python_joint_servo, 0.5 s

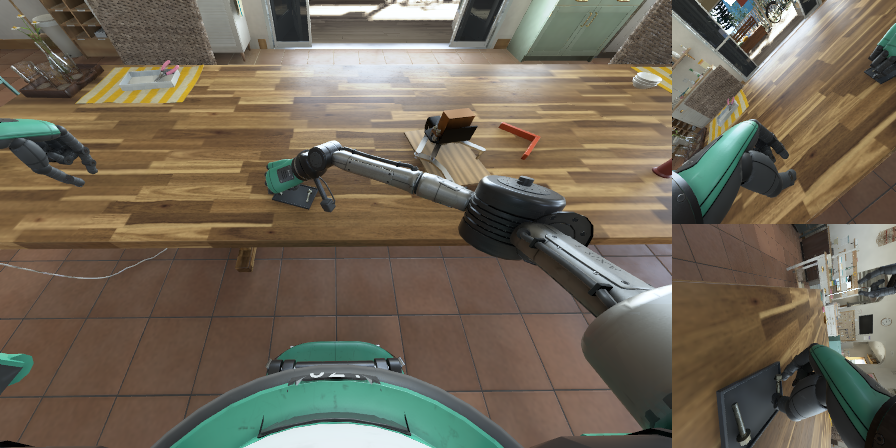R joints 70 9 -82 65 84 -35 -74, 575 144 20, 53 17 -83, -30 95 0, 10, tips 15 31 124, 14 69 126, 7 43 74, -10 40 66, -21 39 59. L joints 51 103 -50 103 103 -45 -8, 463 489 192, 0 1 -100, -99 16 0, 9, tips 15 -30 125, 15 -64 126, 6 -44 74, -10 -40 66, -21 -39 60. Torso joints 230. Base. Head -1 49. Camera 137 0 507, 54 -1 -84, -1 -100 0
right.servo_j([1.227, 0.159, -1.434, 1.133, 1.458, -0.607, -1.300])
right.gripper.move(0.010)
right.move_thumb(0.015, 0.031, 0.124)
right.move_index(0.014, 0.069, 0.126)
right.move_middle(0.007, 0.043, 0.074)
right.move_ring(-0.010, 0.040, 0.066)
right.move_little(-0.021, 0.039, 0.059)
left.servo_j([0.890, 1.792, -0.870, 1.802, 1.792, -0.784, -0.144])
left.gripper.move(0.009)
left.move_thumb(0.015, -0.030, 0.125)
left.move_index(0.015, -0.064, 0.126)
left.move_middle(0.006, -0.044, 0.074)
left.move_ring(-0.010, -0.040, 0.066)
left.move_little(-0.021, -0.039, 0.060)
torso.move(0.230)
base.move(0.000, 0.000, 0.000)
head.move(-0.013, 0.854)

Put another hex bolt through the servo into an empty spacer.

right.servo_j([1.256, 0.186, -1.429, 1.204, 1.444, -0.650, -1.254])
right.gripper.move(0.007)
right.move_thumb(0.015, 0.030, 0.125)
right.move_index(0.016, 0.062, 0.126)
right.move_middle(0.006, 0.043, 0.074)
right.move_little(-0.021, 0.039, 0.060)
left.move_little(-0.021, -0.039, 0.059)
